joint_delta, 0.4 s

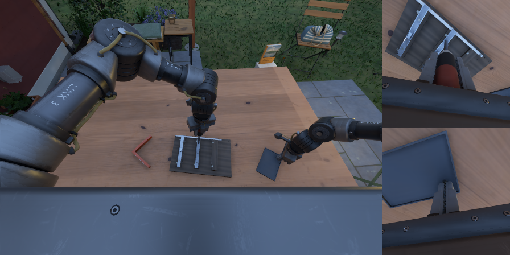R joints 69 61 -122 99 -41 -16 -112, 361 -460 15, 0 0 -100, 82 -57 0, 2. L joints 90 -10 -119 88 -62 1 29, 441 -40 152, 0 1 -100, 34 -94 0, 31. Torso joints 838. Base. Head 0 60. Camera 116 0 757, 50 0 -87, 0 -100 0

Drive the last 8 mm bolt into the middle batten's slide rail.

R499499500497501502499498 L498501499499503499498479 E501500
